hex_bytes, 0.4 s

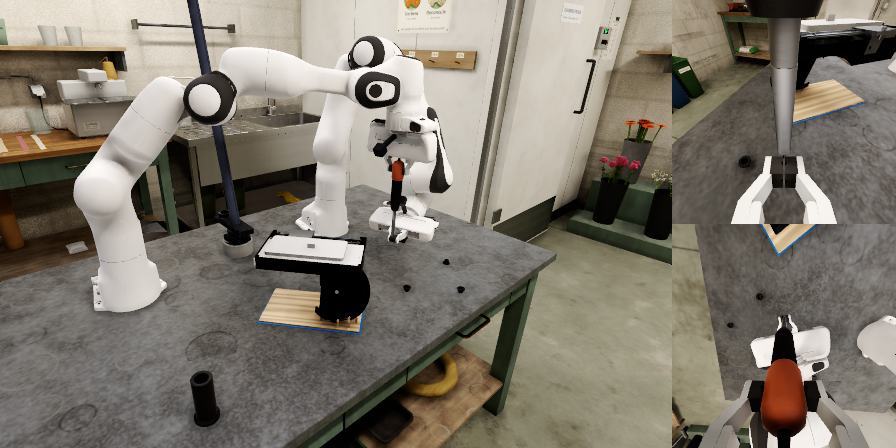R 177 304 1066, -1 100 -1, -75 0 67, 34. L 183 521 1076, -47 27 -84, -87 0 49, 2. Camera 649, 1 41 91, 100 -2 0

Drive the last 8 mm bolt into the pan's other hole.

7E47FB809800800800B2A800800801800800800FFF
